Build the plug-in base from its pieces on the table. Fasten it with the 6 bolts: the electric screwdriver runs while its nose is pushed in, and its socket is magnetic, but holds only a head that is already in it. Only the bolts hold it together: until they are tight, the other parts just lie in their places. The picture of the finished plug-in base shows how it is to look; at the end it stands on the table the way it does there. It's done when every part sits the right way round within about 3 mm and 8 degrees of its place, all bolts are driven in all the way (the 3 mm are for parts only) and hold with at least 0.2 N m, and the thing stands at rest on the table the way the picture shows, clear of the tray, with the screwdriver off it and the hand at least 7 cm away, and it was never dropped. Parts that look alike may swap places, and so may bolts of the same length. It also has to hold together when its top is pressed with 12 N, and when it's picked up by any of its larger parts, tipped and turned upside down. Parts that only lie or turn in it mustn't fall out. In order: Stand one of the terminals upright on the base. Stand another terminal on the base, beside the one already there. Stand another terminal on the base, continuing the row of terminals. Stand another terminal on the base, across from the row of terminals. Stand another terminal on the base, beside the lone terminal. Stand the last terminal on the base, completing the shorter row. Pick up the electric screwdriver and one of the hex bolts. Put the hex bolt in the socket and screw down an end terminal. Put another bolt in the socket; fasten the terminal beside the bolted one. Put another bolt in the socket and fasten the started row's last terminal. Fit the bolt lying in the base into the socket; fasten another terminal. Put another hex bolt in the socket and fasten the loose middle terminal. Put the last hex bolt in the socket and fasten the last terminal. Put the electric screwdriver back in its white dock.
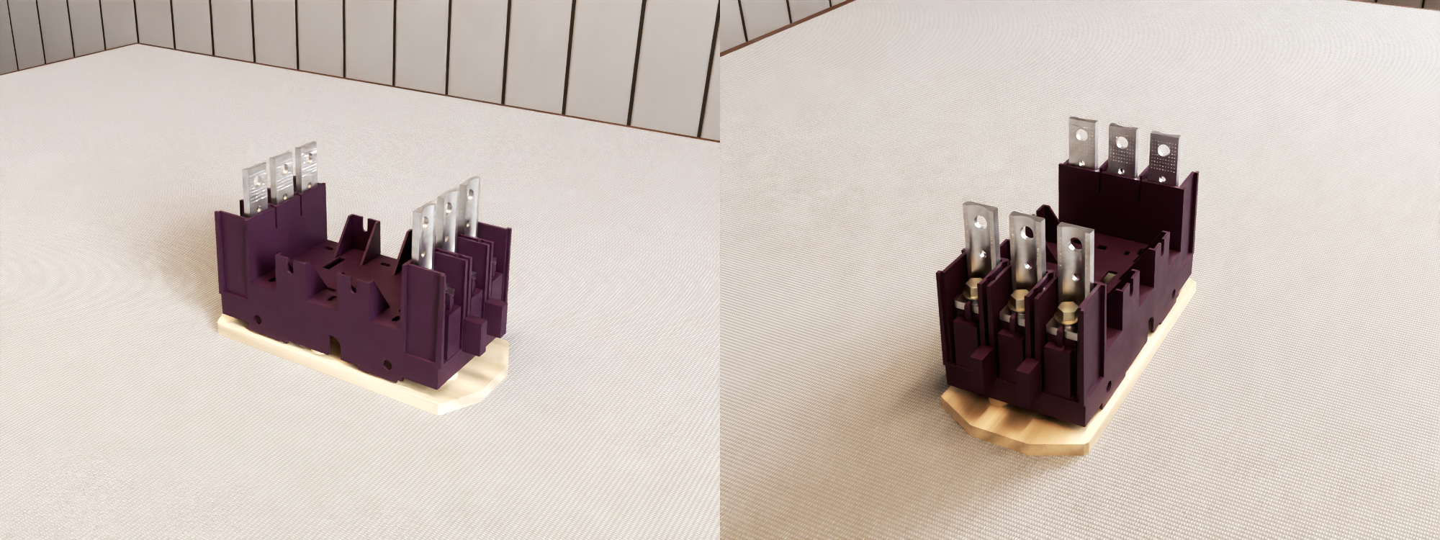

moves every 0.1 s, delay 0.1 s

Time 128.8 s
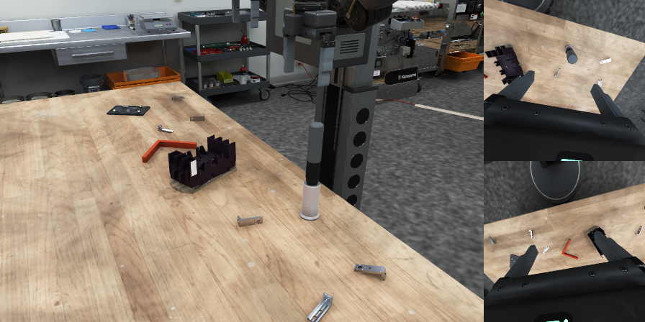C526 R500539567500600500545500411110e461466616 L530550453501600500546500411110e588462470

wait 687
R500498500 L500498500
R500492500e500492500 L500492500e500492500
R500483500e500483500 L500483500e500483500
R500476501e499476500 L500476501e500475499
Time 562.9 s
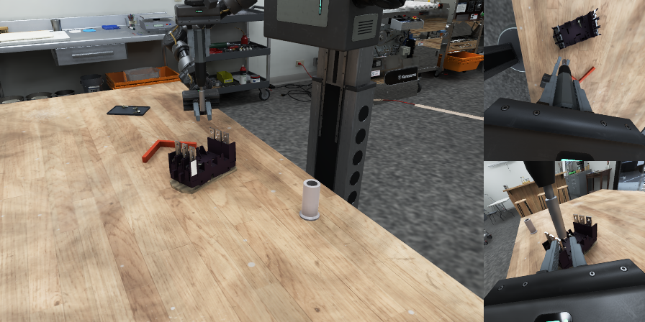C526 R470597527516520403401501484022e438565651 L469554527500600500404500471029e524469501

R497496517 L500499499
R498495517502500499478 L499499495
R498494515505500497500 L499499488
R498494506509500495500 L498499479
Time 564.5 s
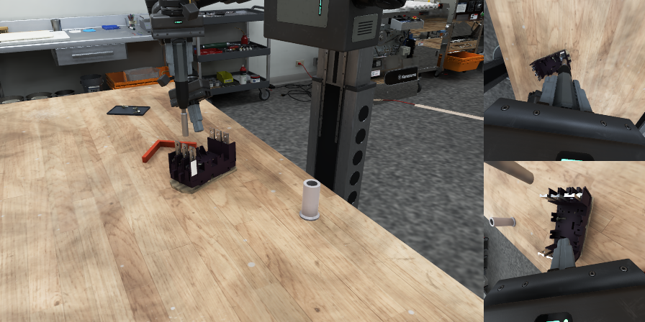C526 R468604507524589461415539536000e438530593 L463556482500600500404500472029e525476494

R503522487513505498500 L501515501
R502522491508503499500 L501516503e501506494
R503522493504502500500 L502517503
R502519495 L502514502
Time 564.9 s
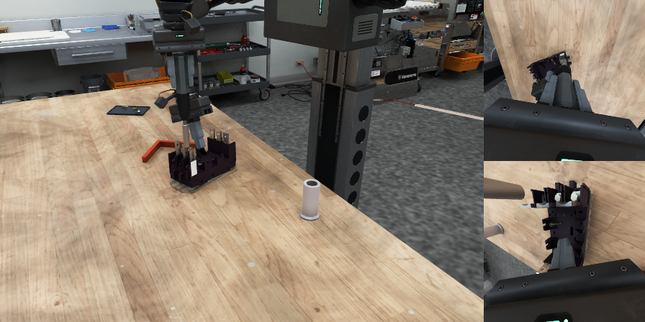C526 R470613503525593472418536546000e448531581 L463563482500600500404500471029e525479492

R503516497 L501511502
R502510497 L500507501
R502507498 L500504501
R501504500 L501501501
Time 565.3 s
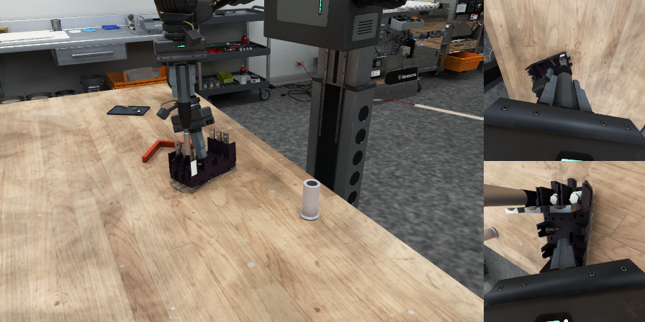C526 R470618501525593472418535546000e451534579 L463568483500600500404500471029e524482491

hold
R501500500
R501500500
hold
hold
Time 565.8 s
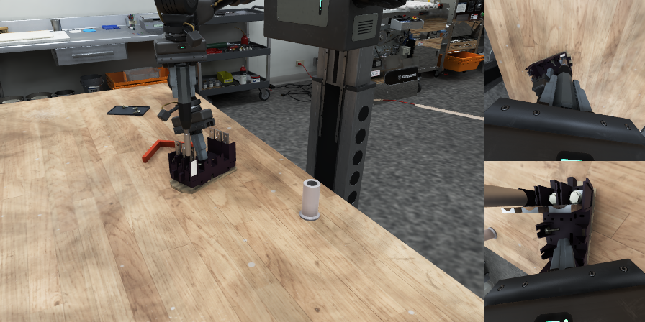C526 R471619501524593472418535546000e451535579 L463568483500600500404500471029e524482491

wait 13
L501499501
L502501501
L503502501
L502502501
L501501501
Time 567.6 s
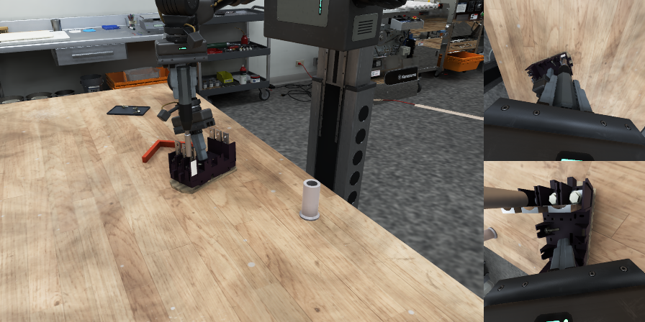C526 R471619501524593472418535546000e451535579 L464569483500600500404500471029e525482490

L500501500
L500502500
L501503500
L501504500
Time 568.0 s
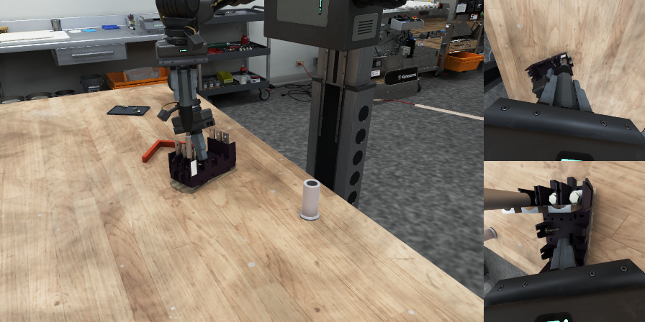C526 R471619501524593472418535546000e451535579 L464570483500600500404500471029e525483490

L500504500
L500504501
L500504501
L500504501
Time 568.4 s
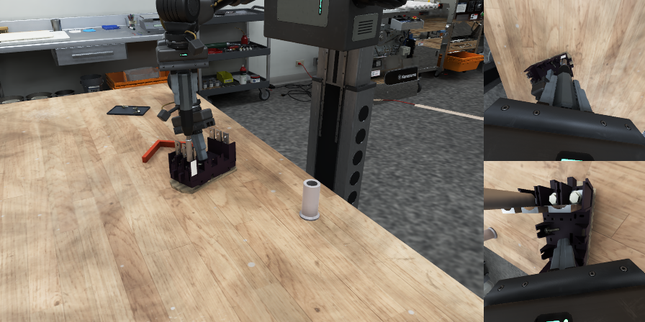C526 R471619501524593472418535546000e451535579 L464572483500600500404500471029e524484489

L500503500
L500503500
hold
hold
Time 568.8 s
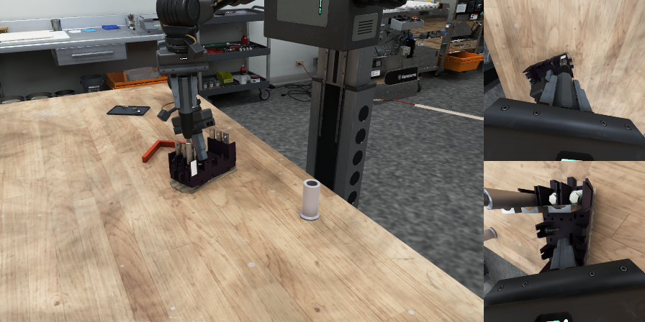C526 R471619501524593472418535546000e451535579 L464574483500600500404500471029e524486489

hold
hold
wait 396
L500496501
L500492500
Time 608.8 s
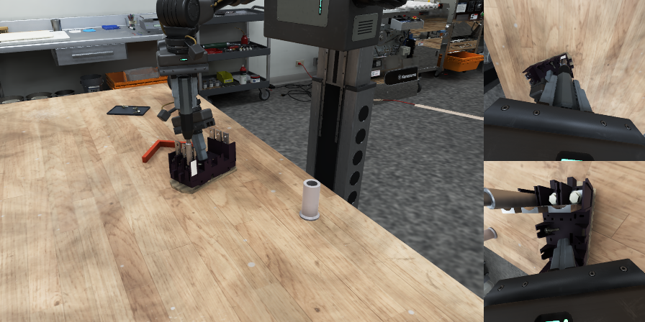C526 R471619501524593472418535546000e451535579 L464574483500600500404500471029e524485489

L500488500
L501487500
L500488500
R500498501 L499490499
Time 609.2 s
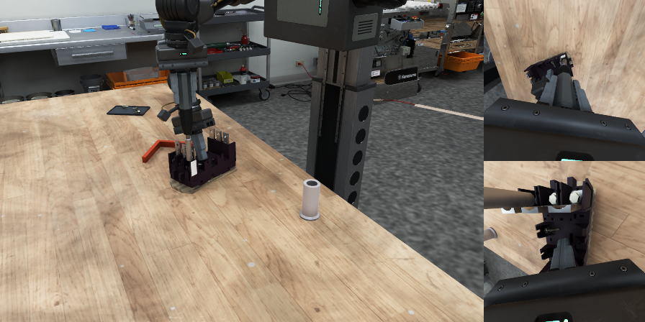C526 R471619501524593472418535546000e451535579 L464570483500600500404500471029e525483490

R499495501 L499491499
R498490502 L499489500
R498484504 L499484500
R496480505 L499479500
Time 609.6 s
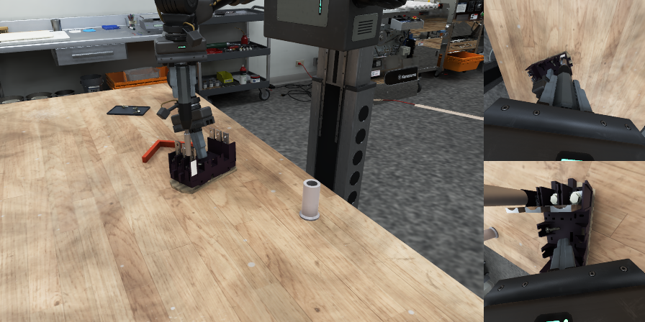C526 R470616502524593472418535546000e449533580 L463566482500600500404500471029e525480491

R494478505 L500476501
R494479508 L500476505
R491484512501500500500 L501479513
R488489518501500501500 L503483522e505484505
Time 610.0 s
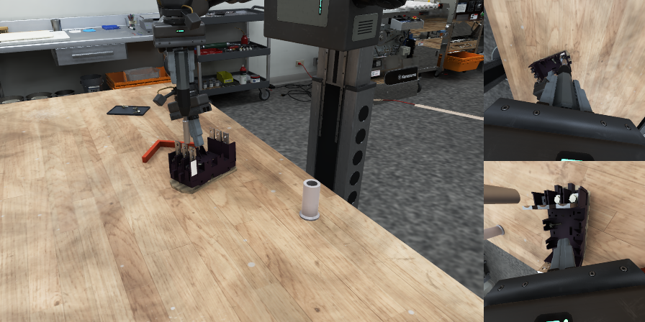C526 R468607505524593472418535546000e444528584 L463557483500600500404500471029e525475494

R484496526502501501500 L504488532
R481500532502501501500 L505492542
R477502538503501501500 L506494550
R474503543503501501500 L507494553
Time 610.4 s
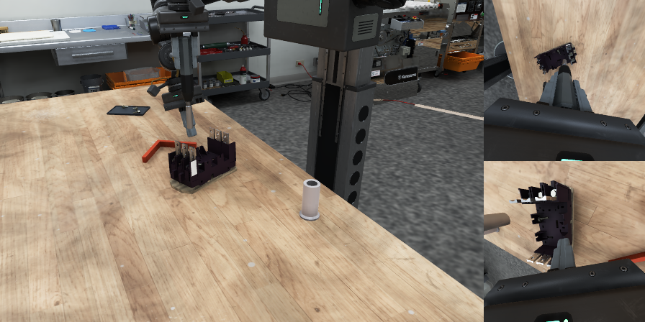C526 R460606516522594474418532548000e436527595 L465553498500600499404500471029e527470495

R473504544503501502500 L508495552
R473505545503501502500 L508495548e497492512
R473504545503501502500 L506495540
R473503545503501502514 L505495531e498492512
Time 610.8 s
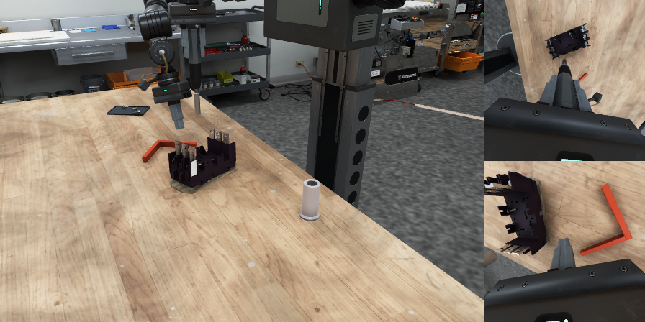C526 R449608535519596478418528550000e428527611 L468551519500600499404500471029e525467500

R472502545503501502506 L505497521
R473502545503502501507 L503498513
R473502545503502501500e490492537 L501498506
R474502544503501502500
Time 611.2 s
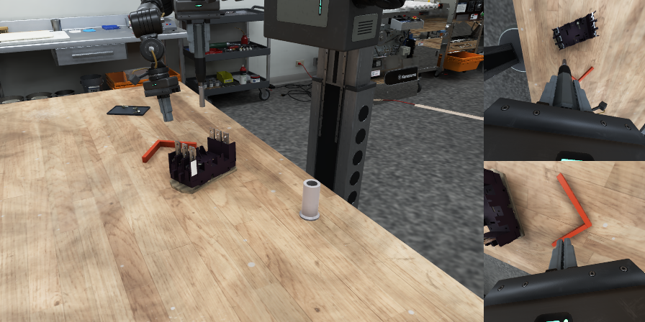C526 R437609554517597481419524554002e423525627 L469550527500600500404500471029e525466502

R473501544503501502500
R474502545503501502504
R472502545503501502500 L501499500
R471502544503501502500
